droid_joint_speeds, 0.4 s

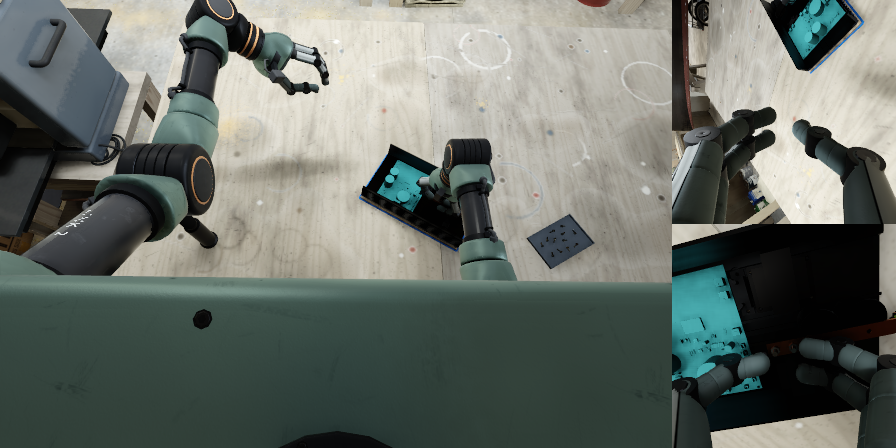R joints 7 1 81 -1 -86 130, 472 -255 59, 5 -4 -100, -64 -77 0, 21, tips 0 -20 130, 12 20 131, -12 17 130. L joints 45 -2 49 46 -87 -73, 657 48 275, 8 -74 -67, -23 64 -73, 14, tips 0 16 145, 12 -15 146, -12 -15 147. Torso joints 855. Base. Camera 110 0 830, 36 0 -93, 1 -100 0

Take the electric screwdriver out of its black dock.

[-0.01, 0.00, 0.20, 0.00, -0.19, 0.00, 0.83, 0.000, 0.000, 0.000, 0.000, 0.000, 0.000, 0.000, 0.000, 0.000, 0.00, 0.00, 0.00, 0.00, 0.00, 0.00, 0.89, 0.000, 0.000, 0.000, 0.000, 0.000, 0.000, 0.000, 0.000, 0.000, 0.000, 0.000, 0.000, 0.000]
